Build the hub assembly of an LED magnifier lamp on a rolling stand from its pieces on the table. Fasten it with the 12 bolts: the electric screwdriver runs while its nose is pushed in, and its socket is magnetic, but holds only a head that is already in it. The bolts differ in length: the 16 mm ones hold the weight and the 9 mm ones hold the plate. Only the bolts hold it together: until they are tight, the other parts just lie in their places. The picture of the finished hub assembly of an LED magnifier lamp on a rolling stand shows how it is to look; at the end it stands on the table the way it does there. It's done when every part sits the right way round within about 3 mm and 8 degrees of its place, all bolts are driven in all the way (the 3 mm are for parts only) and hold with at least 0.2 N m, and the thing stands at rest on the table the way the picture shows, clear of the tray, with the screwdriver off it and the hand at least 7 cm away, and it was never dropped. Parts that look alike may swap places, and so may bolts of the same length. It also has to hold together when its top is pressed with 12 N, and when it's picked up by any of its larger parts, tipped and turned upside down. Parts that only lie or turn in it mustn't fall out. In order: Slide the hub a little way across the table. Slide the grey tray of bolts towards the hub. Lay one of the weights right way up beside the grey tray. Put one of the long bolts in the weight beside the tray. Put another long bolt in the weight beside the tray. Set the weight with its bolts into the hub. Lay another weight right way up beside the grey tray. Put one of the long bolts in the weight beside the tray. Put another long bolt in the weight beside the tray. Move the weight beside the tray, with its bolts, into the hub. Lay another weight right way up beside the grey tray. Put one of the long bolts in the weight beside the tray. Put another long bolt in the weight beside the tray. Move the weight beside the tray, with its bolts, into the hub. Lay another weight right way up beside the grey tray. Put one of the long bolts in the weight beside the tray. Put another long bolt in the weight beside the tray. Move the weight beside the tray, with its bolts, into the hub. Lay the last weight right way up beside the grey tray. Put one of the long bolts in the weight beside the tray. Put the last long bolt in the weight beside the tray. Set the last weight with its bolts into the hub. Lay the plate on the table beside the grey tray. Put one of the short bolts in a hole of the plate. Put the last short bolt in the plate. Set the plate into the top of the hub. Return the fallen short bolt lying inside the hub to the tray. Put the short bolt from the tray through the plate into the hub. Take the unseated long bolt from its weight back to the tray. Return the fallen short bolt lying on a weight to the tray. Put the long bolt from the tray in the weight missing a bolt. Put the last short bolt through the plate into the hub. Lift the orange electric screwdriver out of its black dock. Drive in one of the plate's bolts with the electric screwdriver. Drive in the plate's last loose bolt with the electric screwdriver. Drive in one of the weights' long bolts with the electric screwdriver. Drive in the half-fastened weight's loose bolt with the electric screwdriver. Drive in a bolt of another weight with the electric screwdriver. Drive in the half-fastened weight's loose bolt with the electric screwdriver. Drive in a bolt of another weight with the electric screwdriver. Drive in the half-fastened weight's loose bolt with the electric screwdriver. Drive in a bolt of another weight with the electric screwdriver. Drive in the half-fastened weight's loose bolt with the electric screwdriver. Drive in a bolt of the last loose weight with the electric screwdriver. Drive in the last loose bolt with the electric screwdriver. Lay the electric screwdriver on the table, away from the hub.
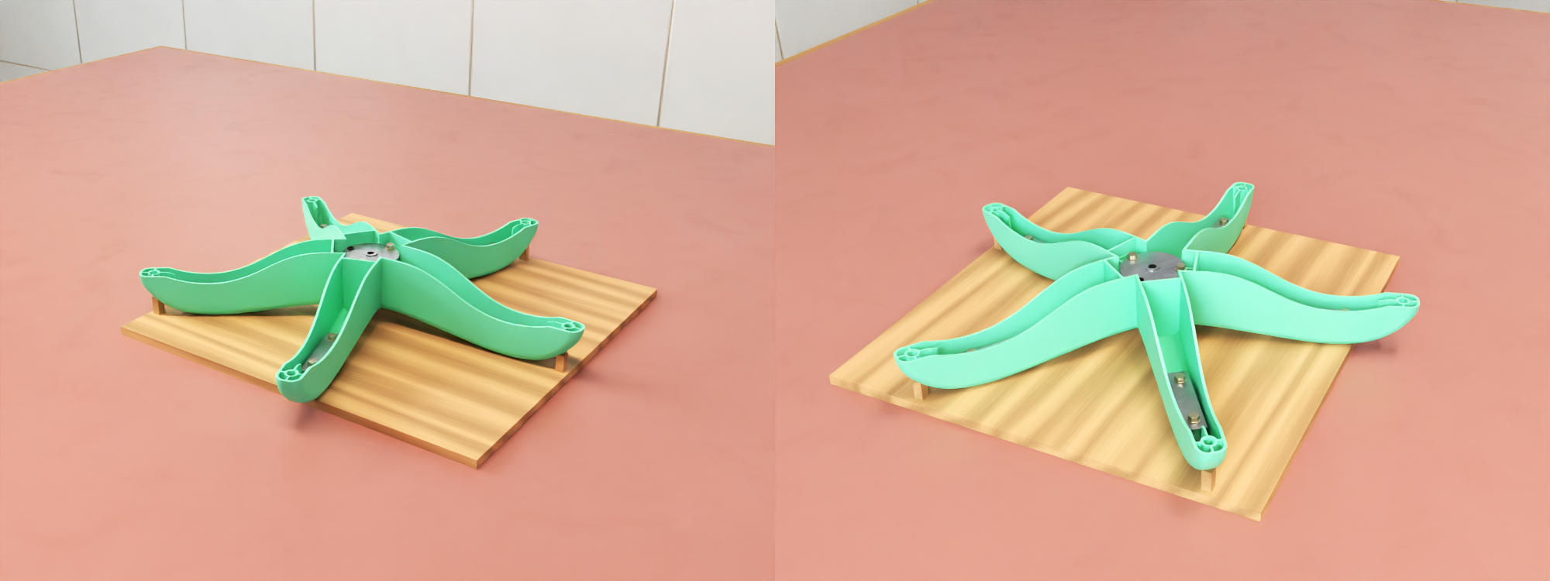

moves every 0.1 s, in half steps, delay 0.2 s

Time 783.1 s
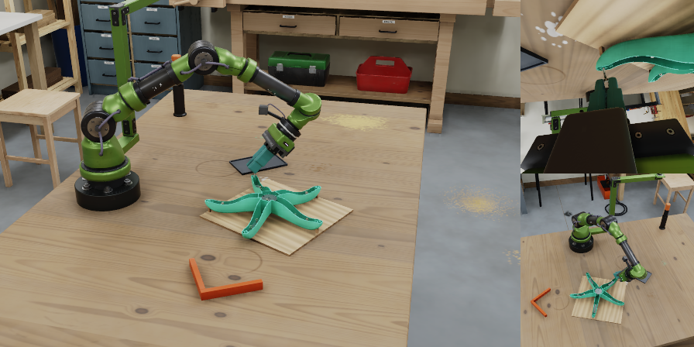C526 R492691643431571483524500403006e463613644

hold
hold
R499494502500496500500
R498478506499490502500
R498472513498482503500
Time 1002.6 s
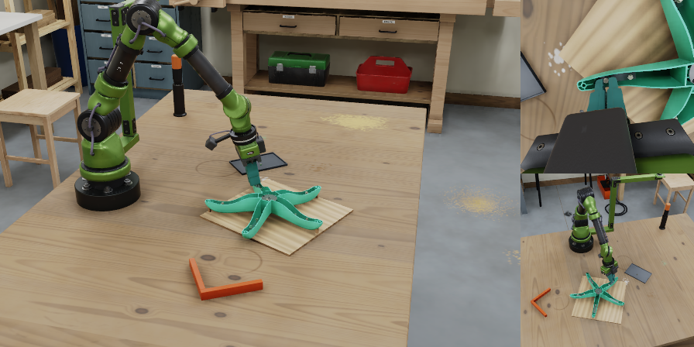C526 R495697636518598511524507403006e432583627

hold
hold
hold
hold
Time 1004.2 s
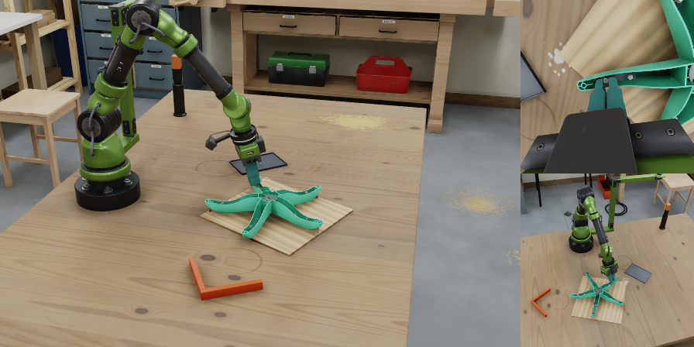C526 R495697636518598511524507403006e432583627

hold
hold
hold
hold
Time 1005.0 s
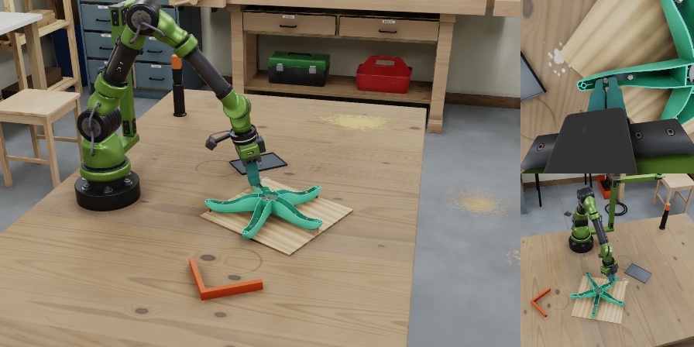C526 R495697636519598511524506403006e432583627

R501494503504500498500
R501496503504500501500
R501498503
R501498503502500501500
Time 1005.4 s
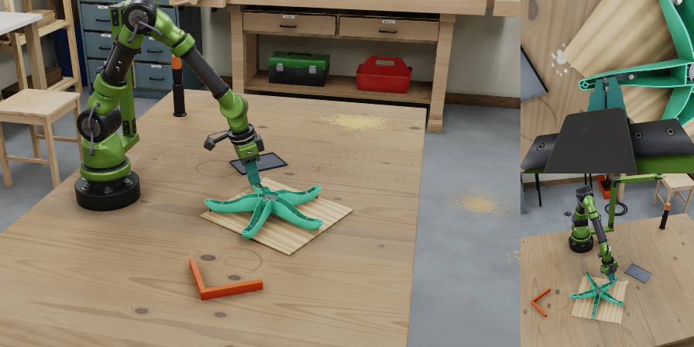C526 R495696636521597513524508403006e430582626

hold
R502500501
hold
hold
hold
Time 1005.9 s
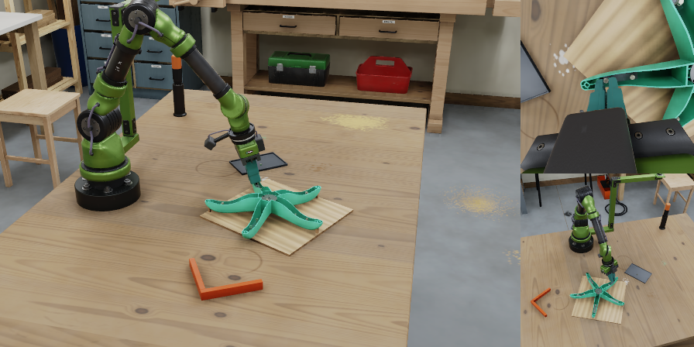C526 R495696636521597514524509403006e430583626

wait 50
R500496500
R501482498
R503470499499500504500
R508476498494500513500
R511488498490500522500
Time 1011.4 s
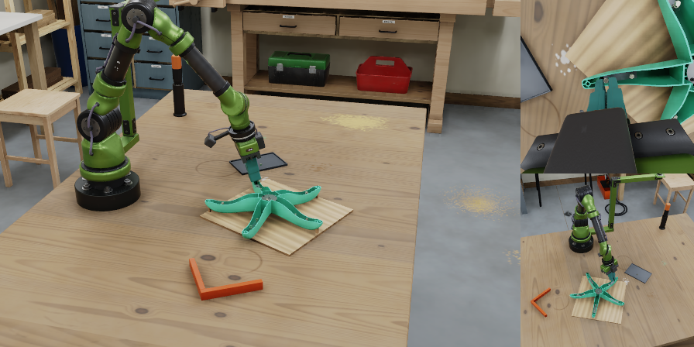C526 R495692636520597514524509403006e428582626

R515494496488498528500
R516496494486498532500
R518498495484498530500
R518496495486498529500
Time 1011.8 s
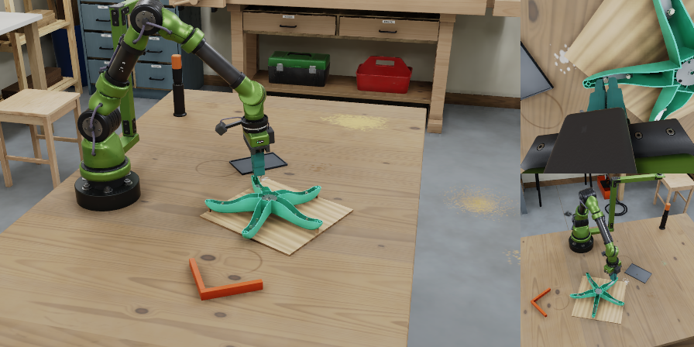C526 R498690636503600507524506403006e434584629

R513496494488500526500
R508498498492500519500
R504500501496500509500
hold
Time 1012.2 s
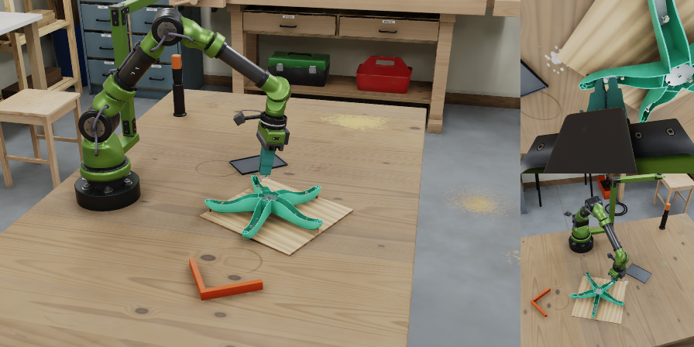C526 R501690635482598496524501403006e445591631

hold
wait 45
R498500499502500497500
R494502501505500489500
R489504502509500479500
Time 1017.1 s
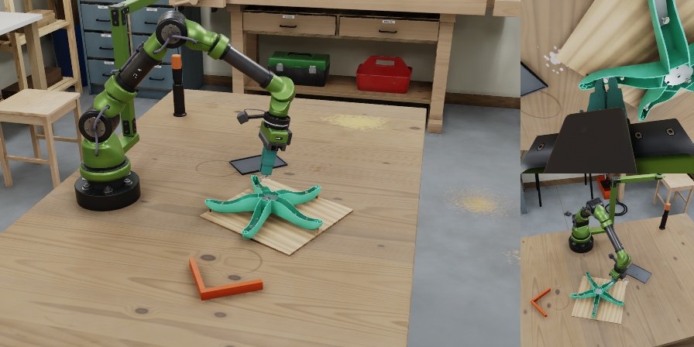C526 R501690635480598496524500403006e446592632

R484506502512502472500
R483506503516502470500
R483504503516500470500
R484506502513500470500
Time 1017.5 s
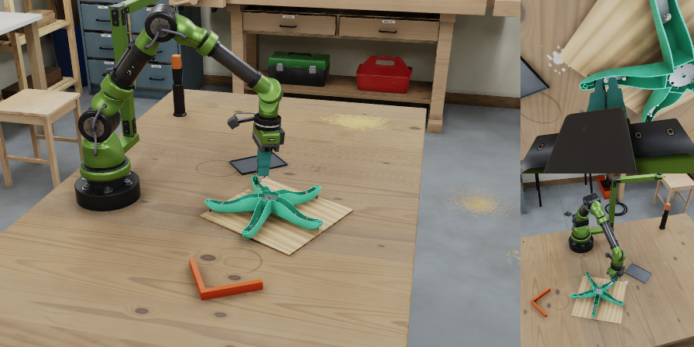C526 R499691635497600503523504403006e437586629

R486510503512502474500
R489514502509502482500
R492518502
R496520502
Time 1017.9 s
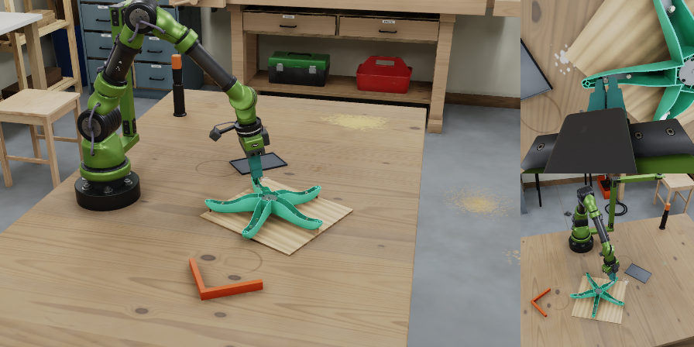C526 R496693636518598513524509403006e429582626

R499518502
R499512502
hold
hold
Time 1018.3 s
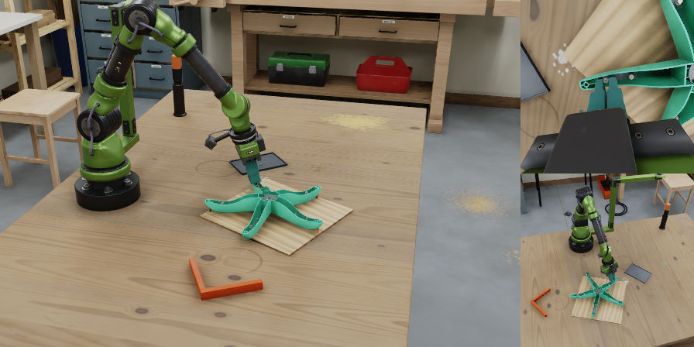C526 R495696636519597514524509403006e431583625

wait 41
R501500498498500499500
hold
R498500499496500499500
hold
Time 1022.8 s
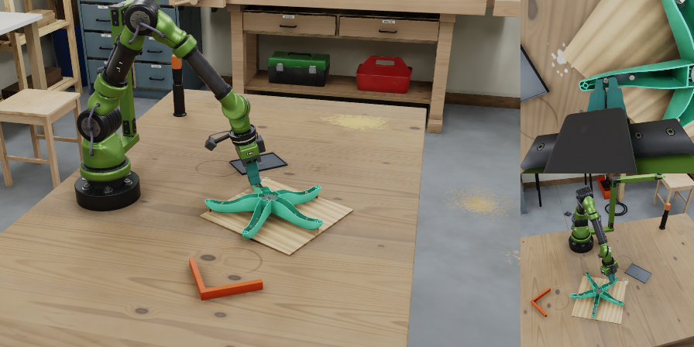C526 R495697636520597513524508403006e431583626

hold
hold
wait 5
R500500500503500499500
R502500501
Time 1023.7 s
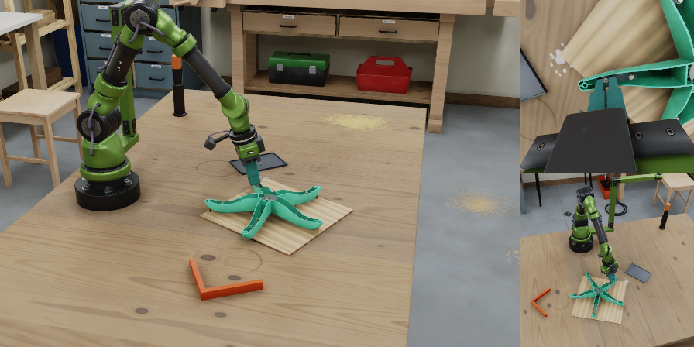C526 R495697636520597511524506403006e431583627

R502500501501500498500
R500500500501500498500
hold
hold
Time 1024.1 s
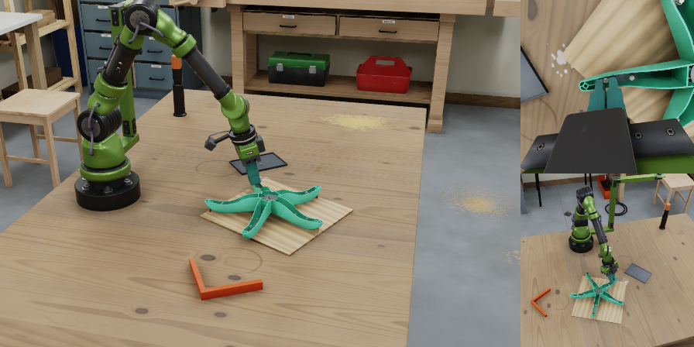C526 R495697636521597513524508403006e431583626

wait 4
R500502500
hold
R500502500
hold
hold
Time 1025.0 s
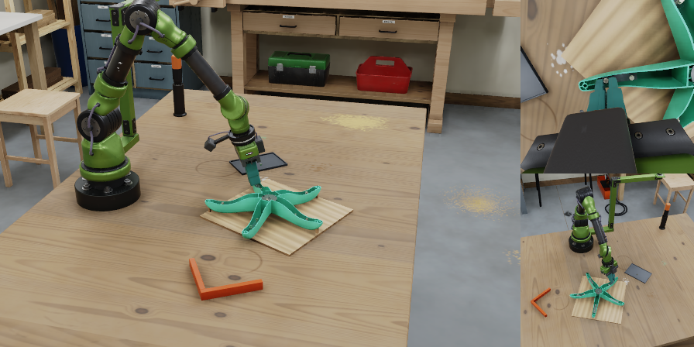C526 R495697636521597513524508403006e431583626

hold
hold
hold
hold
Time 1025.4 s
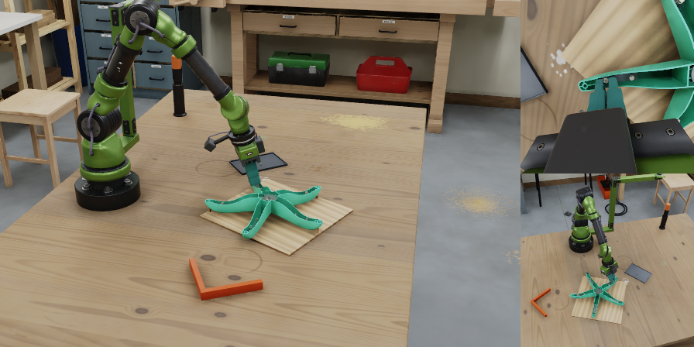C526 R495697636521597513524508403006e431583626

hold
R500502500
hold
hold
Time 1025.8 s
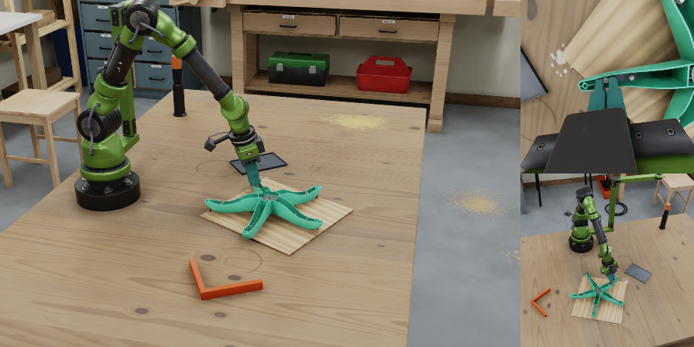C526 R495697636521597513524508403006e431583626

hold
hold
hold
hold
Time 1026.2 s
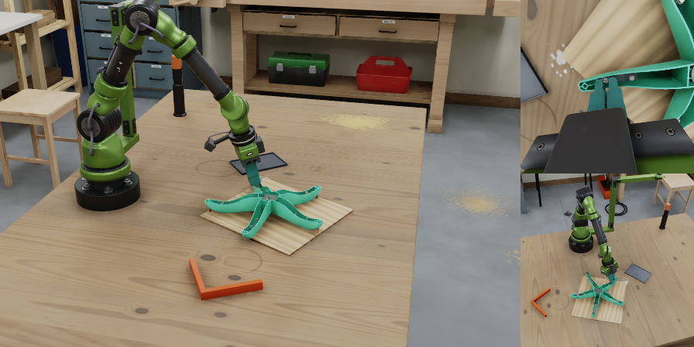C526 R495697636521597513524508403006e431583625

hold
hold
hold
hold
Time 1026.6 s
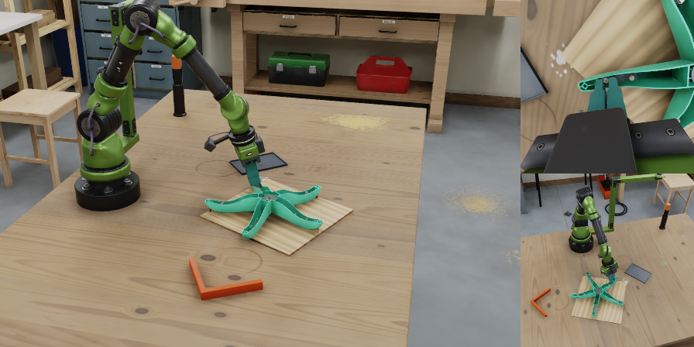C526 R495697636521597513524508403006e431583625

hold
hold
hold
hold
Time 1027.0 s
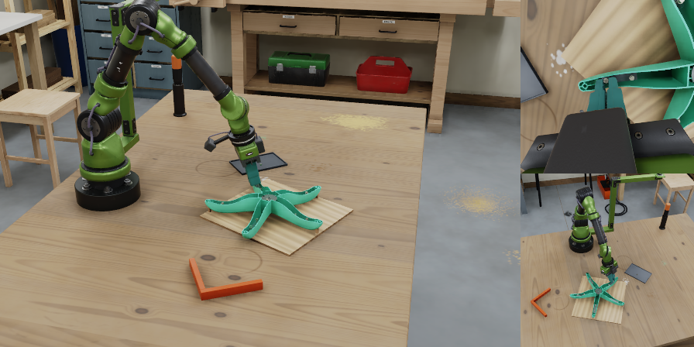C526 R495697636521597513524508403006e431583625

hold
hold
hold
hold
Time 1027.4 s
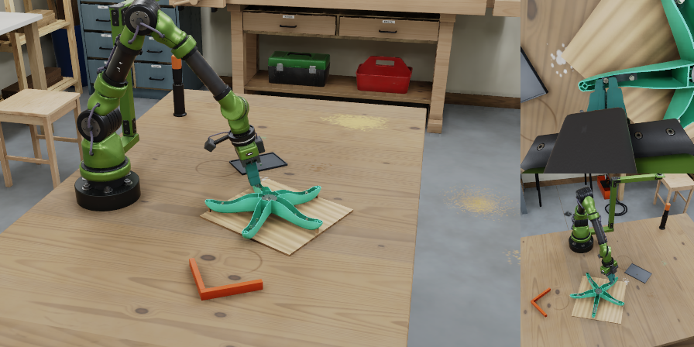C526 R495697636521597513524508403006e431583625

hold
hold
hold
hold
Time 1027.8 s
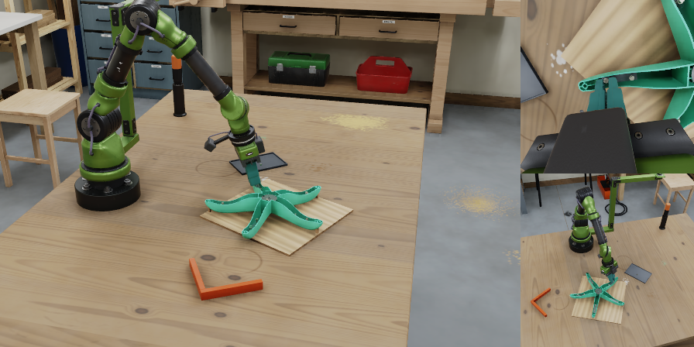C526 R495697636521597513524508403006e431583625

hold
hold
hold
hold
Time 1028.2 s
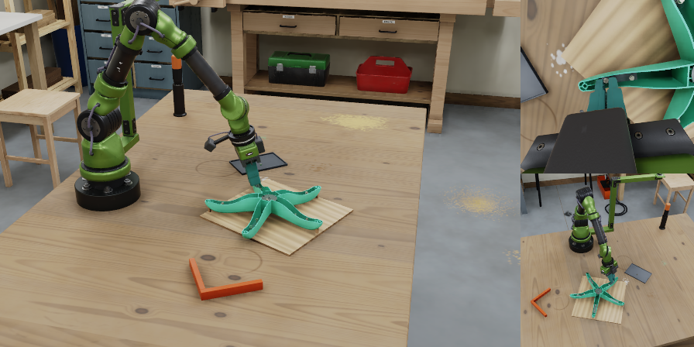C526 R495697636521597513524508403006e431583625

hold
hold
hold
hold
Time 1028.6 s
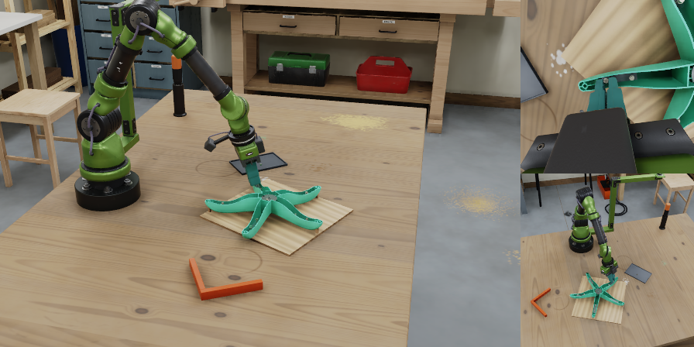C526 R495697636521597513524508403006e431583625

hold
hold
hold
hold
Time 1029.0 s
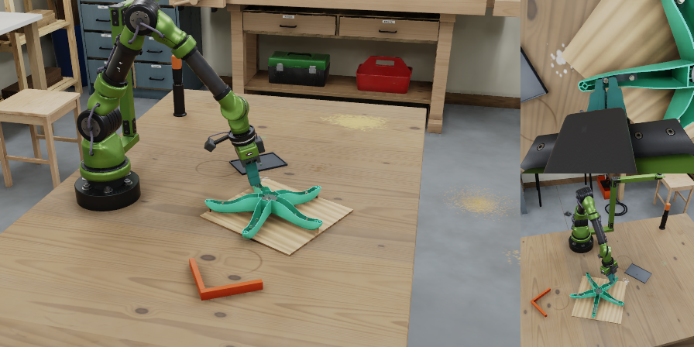C526 R495697636521597513524508403006e431583625

hold
hold
hold
hold
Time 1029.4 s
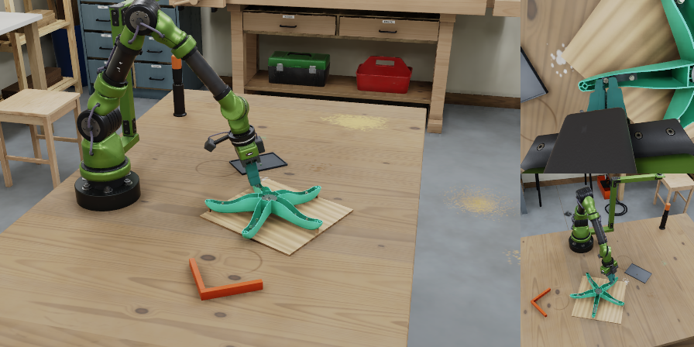C526 R495697636521597513524508403006e431583625

hold
hold
hold
hold
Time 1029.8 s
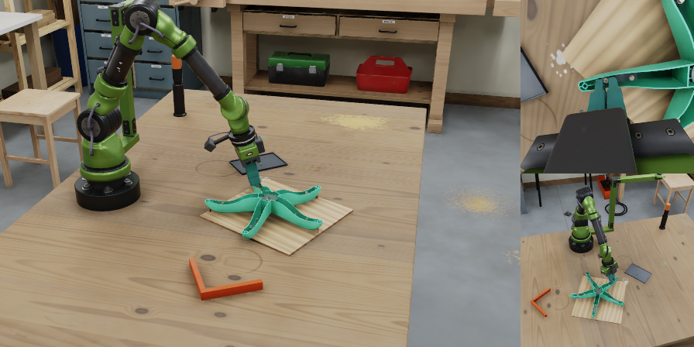C526 R495697636521597513524508403006e431583625

hold
hold
hold
hold
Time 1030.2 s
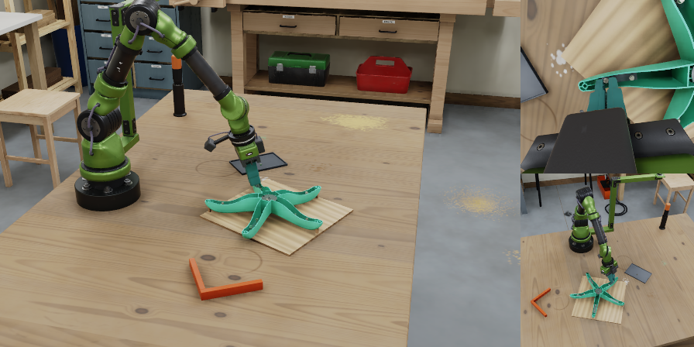C526 R495697636521597513524508403006e431583625

hold
hold
hold
hold
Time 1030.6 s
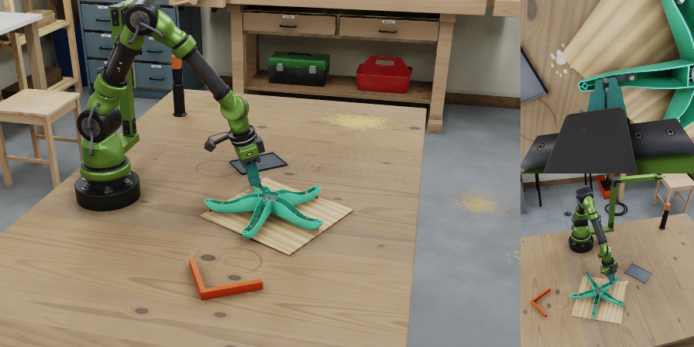C526 R495697636521597513524508403006e431583625

hold
hold
hold
hold
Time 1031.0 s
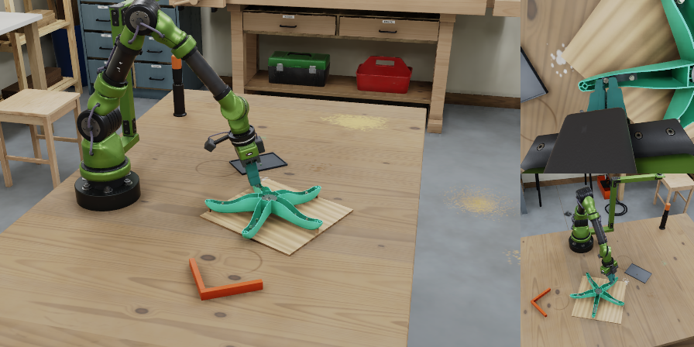C526 R495697636521597513524508403006e431583625

hold
hold
hold
hold
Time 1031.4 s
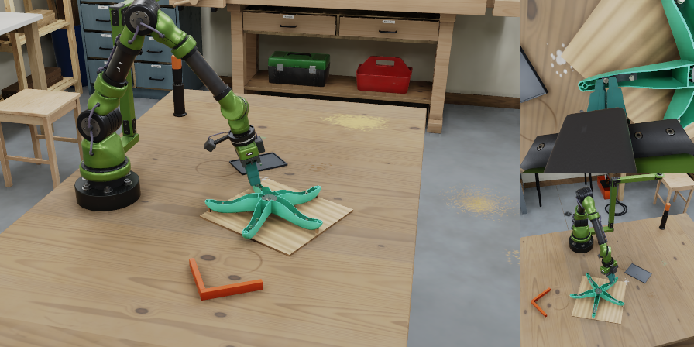C526 R495697636521597513524508403006e431583625

hold
hold
hold
hold
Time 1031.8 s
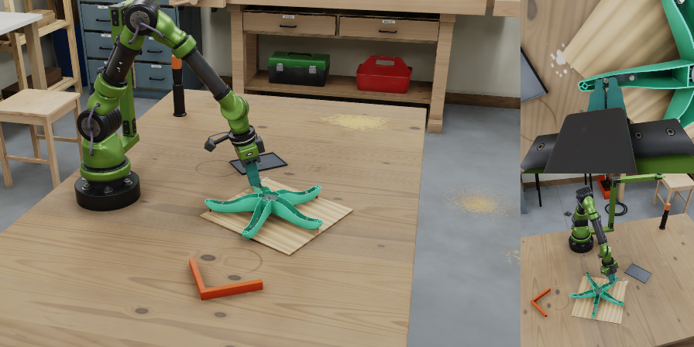C526 R495697636521597513524508403006e431583625

hold
hold
hold
hold
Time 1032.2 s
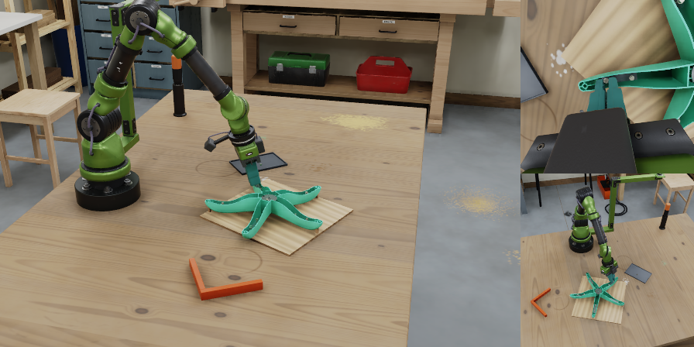C526 R495697636521597513524508403006e431583625

hold
hold
hold
hold
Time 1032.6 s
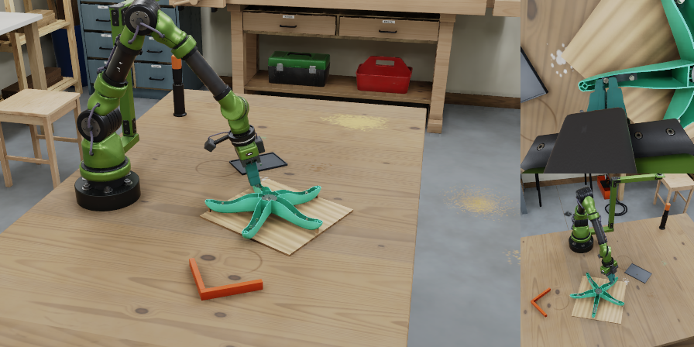C526 R495697636521597513524508403006e431583625

hold
hold
hold
hold
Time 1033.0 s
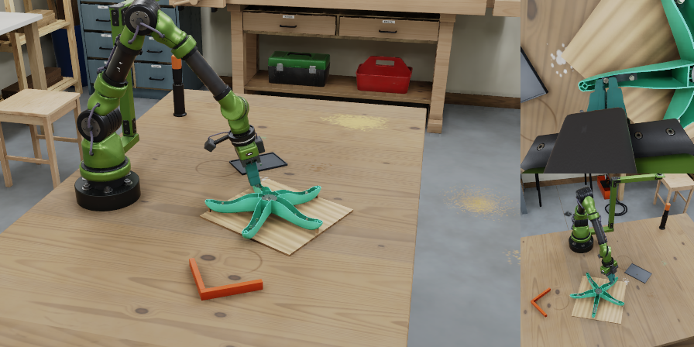C526 R495697636521597513524508403006e431583625

hold
hold
hold
hold
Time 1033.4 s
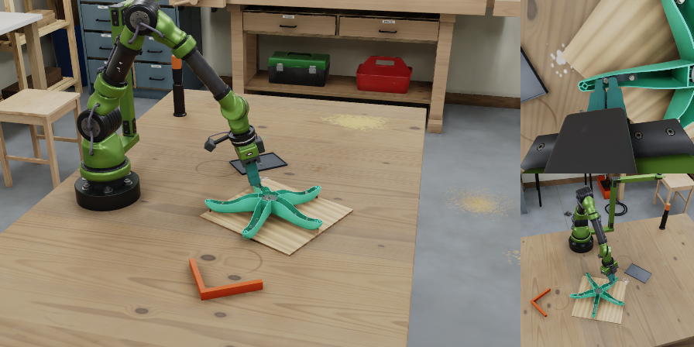C526 R495697636521597513524508403006e431583625

hold
hold
hold
hold
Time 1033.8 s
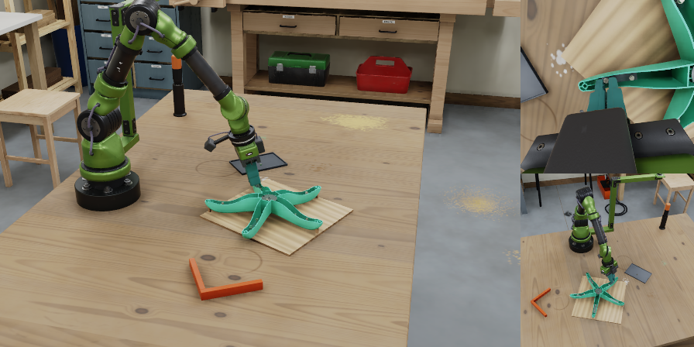C526 R495697636521597513524508403006e431583625

hold
hold
hold
hold
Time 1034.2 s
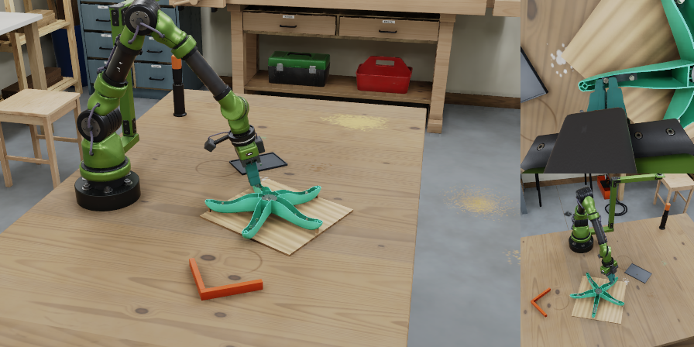C526 R495697636521597513524508403006e431583625

hold
R500496500
R500480500
R501464503499498502500
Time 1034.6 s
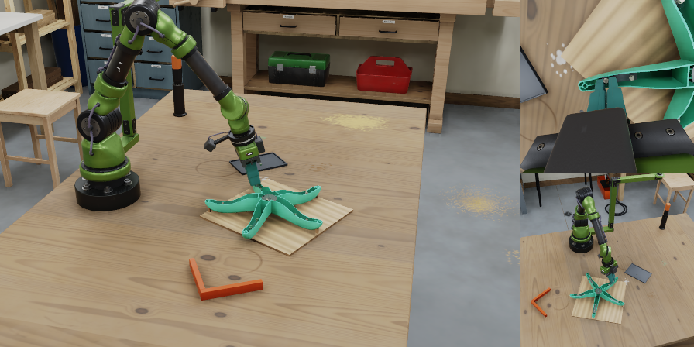C526 R495697636521597513524508403006e431583625

R499454509496492507500
R495454518495484511500
R493460524493478517500
R493466529491474521500
